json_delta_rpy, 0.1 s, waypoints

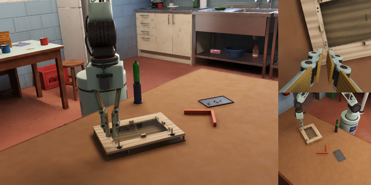R -99 -737 95, -1 -4 -100, 96 -28 0, 11. Base. Camera -254 -1656 574, 26 90 -35, 95 -30 -5

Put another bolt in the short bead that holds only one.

{"arm": {"position": {"x": 5.2, "y": 2.6, "z": 5.0}, "rotation": {"roll": -0.1, "pitch": 0.0, "yaw": 0.0}}, "base": {"forward": 0.1, "left": 0.1, "turn_left": 0.0}}
